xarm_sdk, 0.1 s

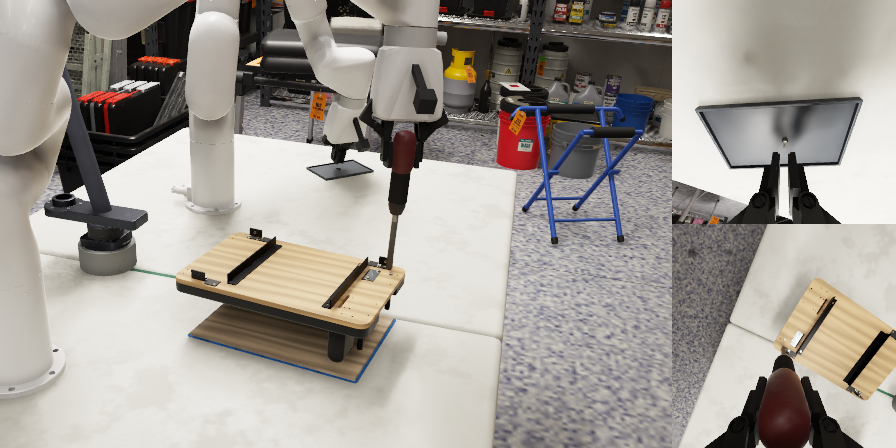R 523 -16 293, 4 -14 -99, -90 -42 2, 33. L 260 665 47, -19 19 -96, -71 -70 0, 8. Camera 670 -1010 610, -22 89 -40, 96 26 5
right.set_servo_cartesian([522.7, -16.0, 293.1, 178.6, -8.5, -64.6])
right.set_gripper_position(319)
left.set_servo_cartesian([259.7, 665.0, 47.2, -180.0, 15.9, -45.2])
left.set_gripper_position(76)

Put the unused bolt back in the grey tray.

right.set_servo_cartesian([522.7, -15.7, 291.5, 178.0, -8.6, -64.5])
right.set_gripper_position(0)
left.set_servo_cartesian([258.9, 664.3, 53.2, -180.0, 15.9, -45.2])
left.set_gripper_position(86)
